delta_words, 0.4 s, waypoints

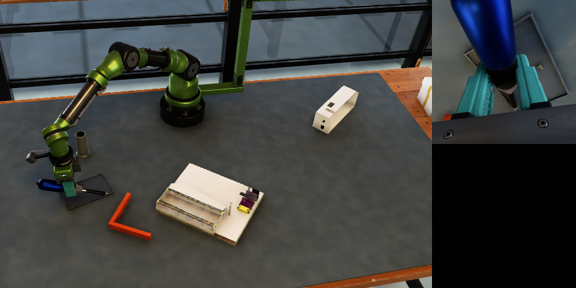R -357 1195 1065, 7 100 2, -19 0 98, 30. Camera 1243, 5 68 73, 100 -7 0

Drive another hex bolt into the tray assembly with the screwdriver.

R right 6 down 2 away 1 tipnear 1 tipleft 1 close 10
